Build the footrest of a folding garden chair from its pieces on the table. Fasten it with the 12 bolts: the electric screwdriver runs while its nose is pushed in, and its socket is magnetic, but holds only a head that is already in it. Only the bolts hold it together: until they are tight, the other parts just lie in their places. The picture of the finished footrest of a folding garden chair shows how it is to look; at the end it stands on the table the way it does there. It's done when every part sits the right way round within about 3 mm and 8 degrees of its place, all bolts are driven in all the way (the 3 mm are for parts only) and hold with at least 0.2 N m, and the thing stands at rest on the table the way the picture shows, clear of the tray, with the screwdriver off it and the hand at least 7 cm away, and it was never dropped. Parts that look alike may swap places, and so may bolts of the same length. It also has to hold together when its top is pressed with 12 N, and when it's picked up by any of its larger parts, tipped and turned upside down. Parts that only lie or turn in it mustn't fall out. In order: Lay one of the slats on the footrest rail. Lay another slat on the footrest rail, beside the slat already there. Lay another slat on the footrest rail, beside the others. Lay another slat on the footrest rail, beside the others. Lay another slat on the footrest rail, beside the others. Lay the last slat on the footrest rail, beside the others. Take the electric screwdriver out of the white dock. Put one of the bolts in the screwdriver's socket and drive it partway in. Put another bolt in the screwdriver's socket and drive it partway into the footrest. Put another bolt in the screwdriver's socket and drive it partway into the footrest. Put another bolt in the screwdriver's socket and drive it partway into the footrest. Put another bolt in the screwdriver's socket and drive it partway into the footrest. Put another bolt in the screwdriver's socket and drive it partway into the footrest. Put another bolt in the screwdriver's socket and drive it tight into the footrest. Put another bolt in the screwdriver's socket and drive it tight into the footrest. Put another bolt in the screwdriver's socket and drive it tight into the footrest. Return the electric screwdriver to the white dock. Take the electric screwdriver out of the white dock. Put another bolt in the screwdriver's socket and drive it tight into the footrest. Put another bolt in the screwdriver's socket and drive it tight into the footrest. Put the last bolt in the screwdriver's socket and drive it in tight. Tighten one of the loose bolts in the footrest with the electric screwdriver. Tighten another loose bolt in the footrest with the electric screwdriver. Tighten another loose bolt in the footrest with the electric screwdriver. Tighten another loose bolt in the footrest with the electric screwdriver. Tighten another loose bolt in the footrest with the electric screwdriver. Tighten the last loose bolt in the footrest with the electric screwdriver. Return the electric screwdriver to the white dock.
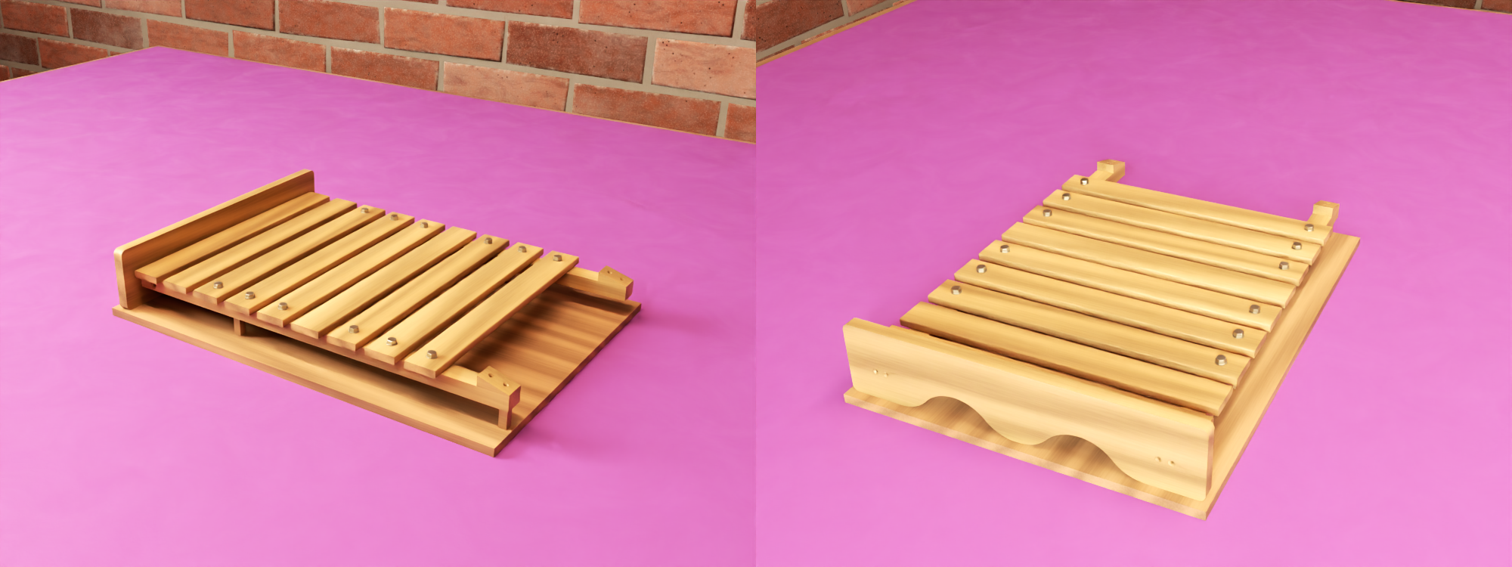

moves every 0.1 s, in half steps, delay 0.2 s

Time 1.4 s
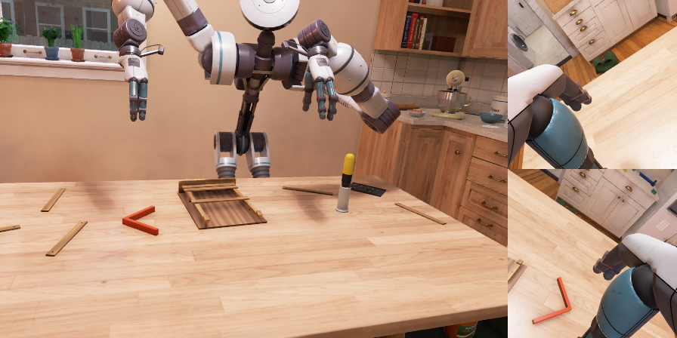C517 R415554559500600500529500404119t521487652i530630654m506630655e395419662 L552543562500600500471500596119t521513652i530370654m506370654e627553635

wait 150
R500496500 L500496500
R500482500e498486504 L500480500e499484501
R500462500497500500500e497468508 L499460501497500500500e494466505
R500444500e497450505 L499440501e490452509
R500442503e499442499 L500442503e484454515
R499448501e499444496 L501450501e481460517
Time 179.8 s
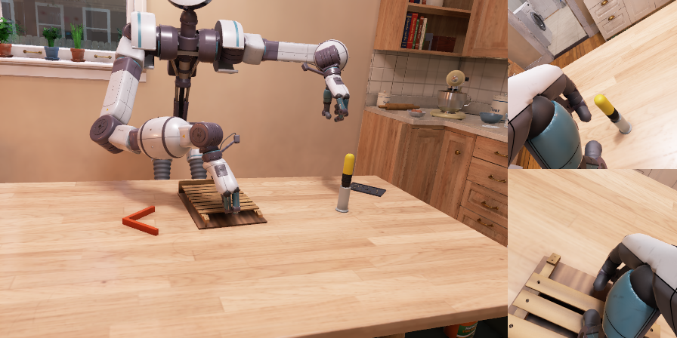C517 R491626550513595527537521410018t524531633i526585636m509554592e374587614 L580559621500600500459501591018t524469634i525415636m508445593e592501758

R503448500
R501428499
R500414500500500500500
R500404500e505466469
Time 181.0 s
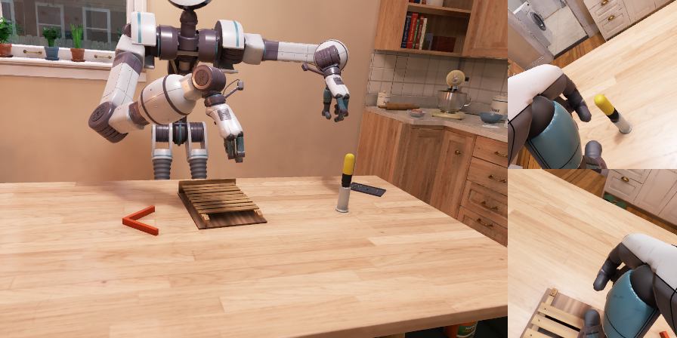C517 R492578551513595527537520409018t524531633i526585636m509554592e380571601 L580559621500600500459501591018t524469634i525415636m508445593e592501758

R497464500
R499484501
R500494500
hold
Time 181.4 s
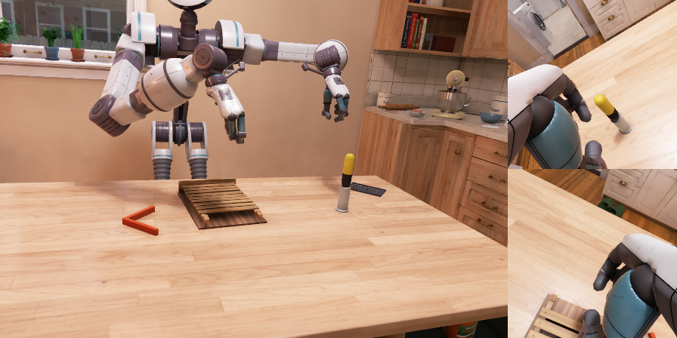C517 R492568550513595527537521409018t524531633i526585636m509554592e381566597 L580560621500600500459500591018t524469634i525415636m508445593e592502758

hold
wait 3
B500501500
B499503500
B498506500
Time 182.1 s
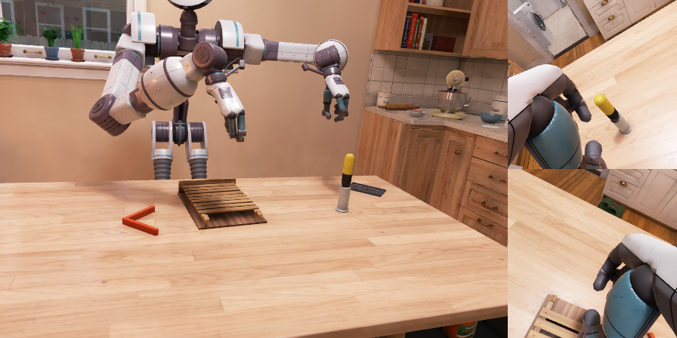C517 R492567550513595527537521409018t524531633i526585636m509554592e381566597 L580559621500600500459501591018t524469634i525415636m508445593e592502758

B497509500
B497513500
B496516500
B495519500
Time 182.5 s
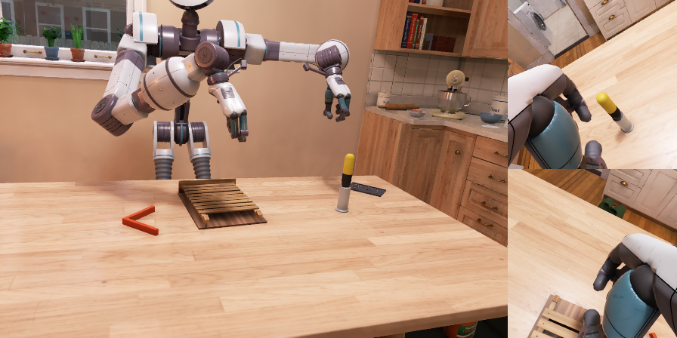C517 R494567552513595527537521409018t524531633i526585636m509554592e384566599 L582559623500600500459501591018t524469634i525415636m508445593e595502760

B494521500
B494524499
B493527499
B492530500
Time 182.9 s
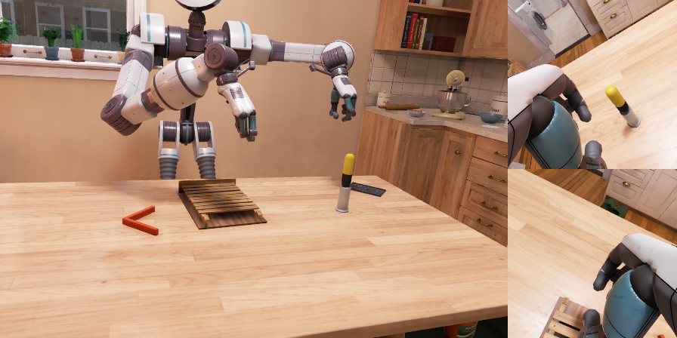C517 R502567557513595527537521409018t524531633i526585636m509554592e391566604 L590559627500600500459501591018t524469634i525415636m508445593e603502765

B492532500
B491534500
B491535499
B490537500
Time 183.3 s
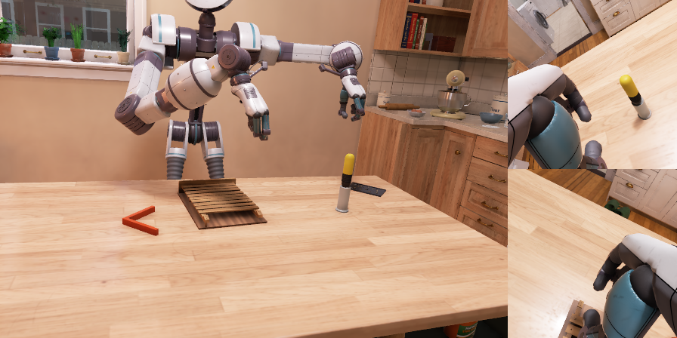C517 R513567564513595527537521409018t524531633i526585636m509554592e402566611 L601559634500600500459501591018t524469634i525415636m508445593e614502771

B490539500
B489540500
B489541499
B489542499
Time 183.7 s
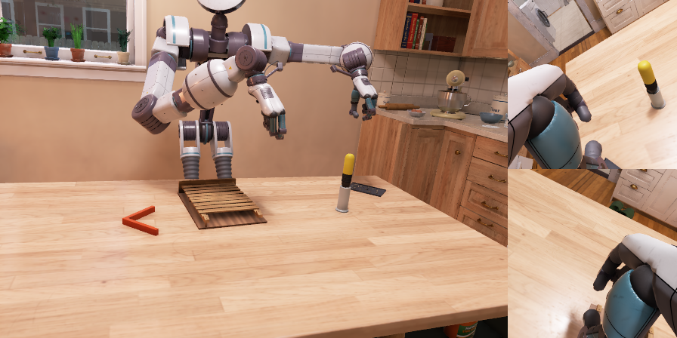C517 R526567572513595527537521409018t524531633i526585636m509554592e416566619 L614559642500600500459501591018t524469634i525415636m508445593e627502780

B489543499
B489543500
B488543500
B488542500
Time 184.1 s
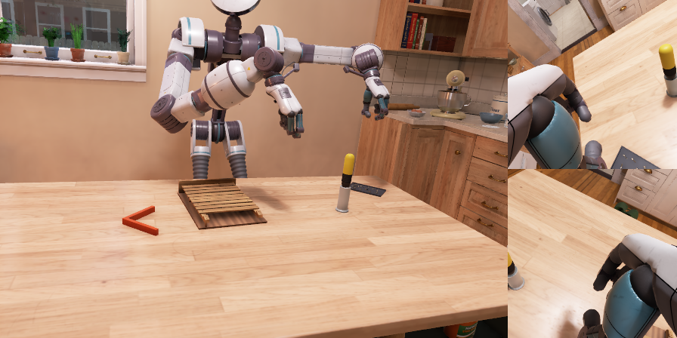C517 R541567581513595527537521409018t524531633i526585636m509554592e430566629 L629559651500600500459501591018t524469634i525415636m508445593e643502789

B489542499
B489542499
B489541500
B489539500
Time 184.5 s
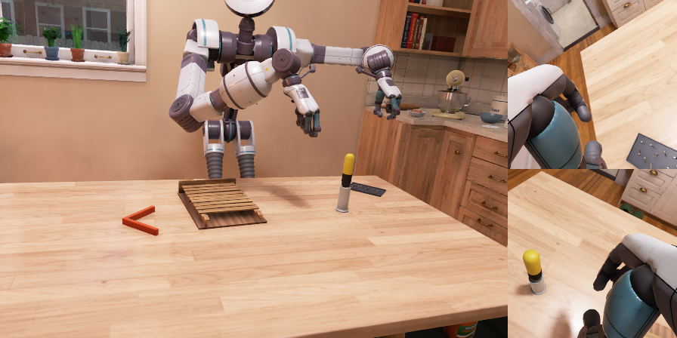C517 R555567591513595527536521409018t524531633i526585636m509554592e445566638 L644559661500600499459501591018t524469634i525415636m508445593e658502798

B490538500
B491537499
B491535500
B491532500
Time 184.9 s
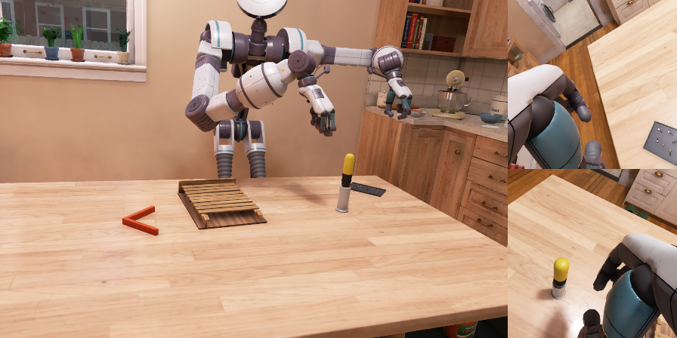C517 R569567599513595527536521409018t524531633i526585636m509554592e459566647 L657559669500600499459501591018t524469634i525415636m508445593e671502807

B492530500
B493528499
B493526499
B494523500
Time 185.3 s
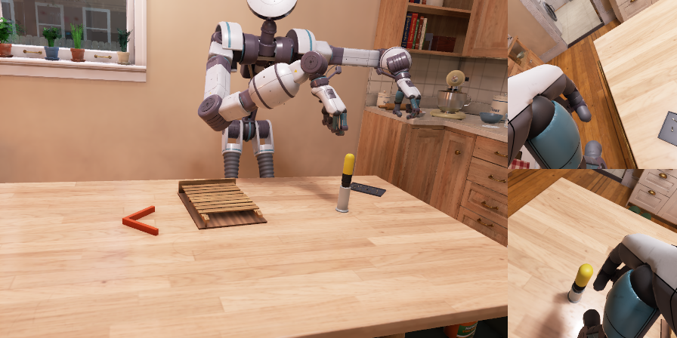C517 R580567606513595527536521409018t524531633i526585636m509554592e470566654 L668559676500600499460501591018t524469634i525415636m508445593e682502813

R499500499 B495520500
B496517500
B496514500
B497511500
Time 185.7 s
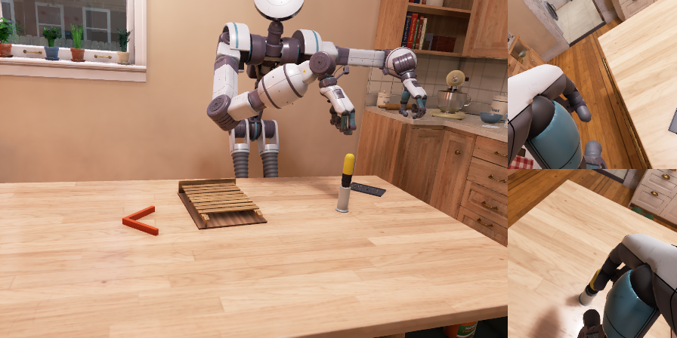C517 R587567610513595527536521409018t524531633i526585636m509554592e477566658 L676560680500600499460501591018t524469634i525415636m508445593e690502818

B498508500
hold
B499502500
hold
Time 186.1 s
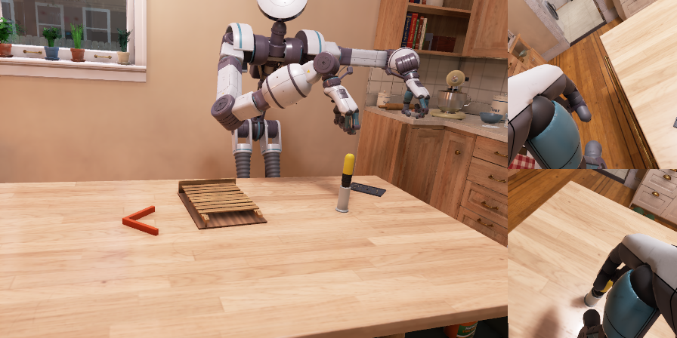C517 R590567612513595527536521409018t524531633i526585636m509554592e480566660 L679560682500600499460501591018t524469634i525415636m508445593e693502819

hold
hold
hold
hold
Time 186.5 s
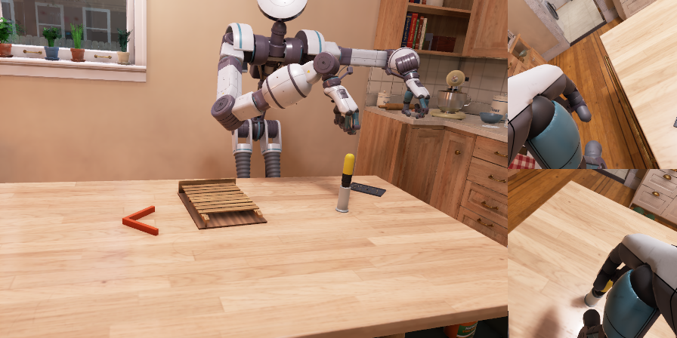C517 R590567612513595527536521409018t524531633i526585636m509554592e480566660 L679559682500600499460501591018t524469634i525415636m508445593e693502820

hold
hold
hold
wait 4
Rt500500501i500501502m500500501
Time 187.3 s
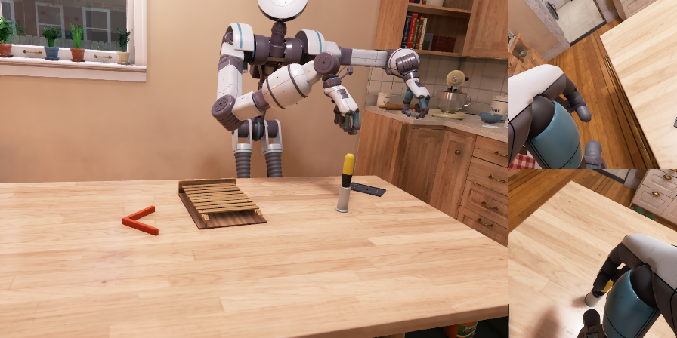C517 R590567612513595527536521409018t524531633i526585636m509554593e480566660 L679559682500600500460501591018t524469634i525415636m508445593e693502820

Rt500493510i500510511m499502514
Rt501477519i501527519m498514539
Rt499465518i504538515m499548556
Rt499466510i507532506m501571546
Rt498476501i507517500m502562523
Rt498488498i505506499m502529503
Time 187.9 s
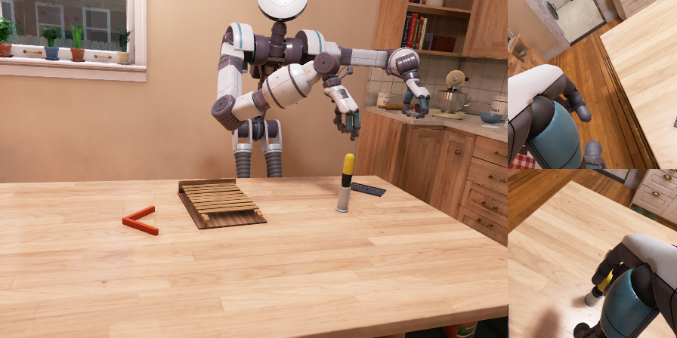C517 R590567612513595527536521409075t524504653i528619655m507580643e480566660 L679559682500600500460501591018t524469634i525415636m508445593e693502820

Rm501512499
hold
hold
hold
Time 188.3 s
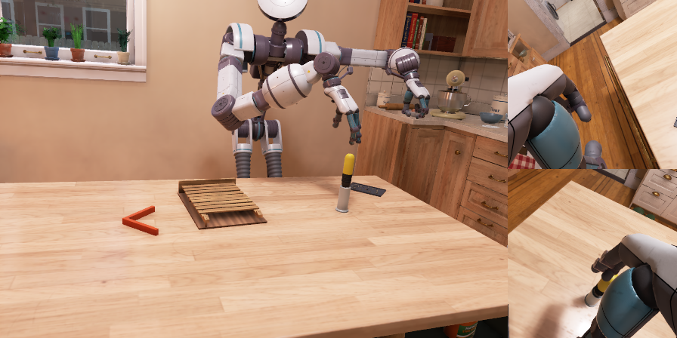C517 R590567612513595527536521409119t522487652i534630654m509628654e480566660 L679559682500600500460501591018t524469634i525415636m508445593e693502820

hold
Rt499506501i500499500m500498500
R500490497t499510501i500495501m500494500
R502480493500498500500i500493501m500491500
R504470483494488502500t500506500i500493500m500494500
R509470474491478505500i500495500m500494500
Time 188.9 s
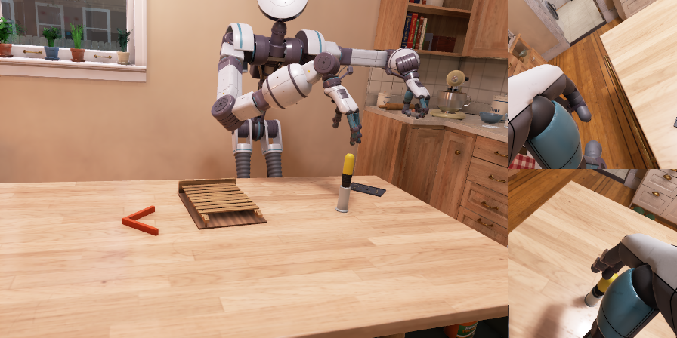C517 R590566612513595527536521409112t521494653i534626654m509627654e481565660 L679560682500600500460501591018t524469634i525415636m508445593e693502820

R511476461488472508500i500496500m500496500
R514490455485468508500
R514506447485468508500
R516516443484468506500
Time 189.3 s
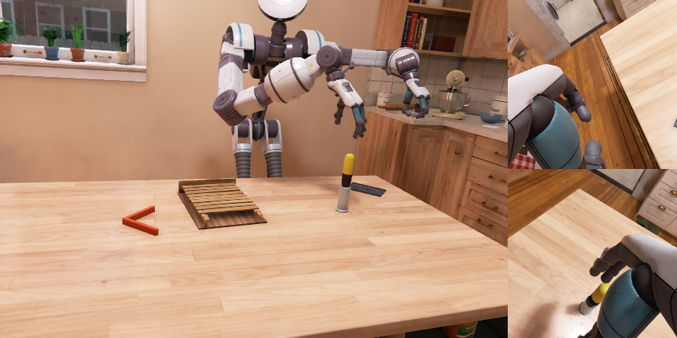C517 R592561606505597523549517415101t522498653i534619655m509619654e483557656 L679559682500600500460501591018t524469634i525415636m508445593e693502820

R515524441484470506500
R515528441483470507500
R513534448483470507500
R512536457483470507500
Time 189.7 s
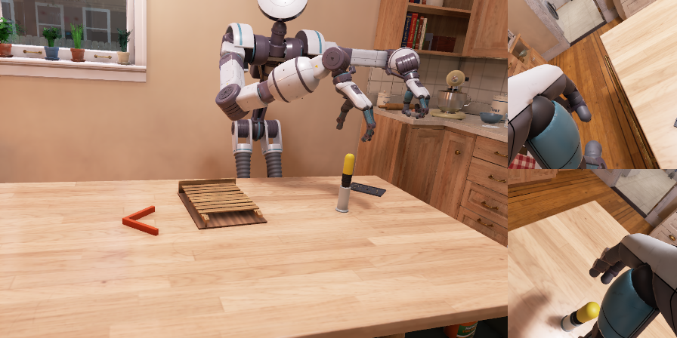C517 R594565594496599513566512426101t521498653i534619655m509619654e486552653 L679560682500600500460501591018t524469634i525415636m508445593e693502820

R509534471486478505500
R505528482491488502500
R503518492
R500508497
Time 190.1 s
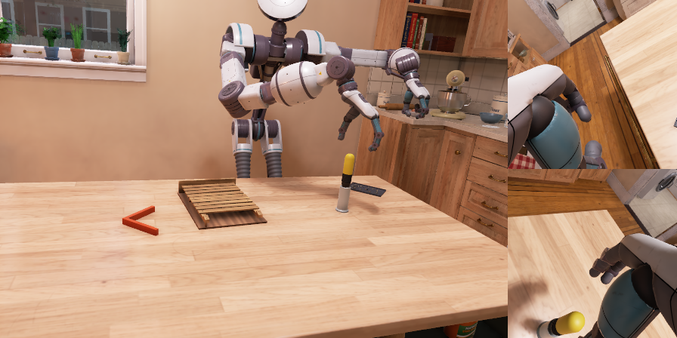C517 R596571586489599501578509438101t521498653i534619655m509619654e487551653 L679560682500600500460501591018t524469634i525415636m508445593e693502820

hold
hold
hold
hold
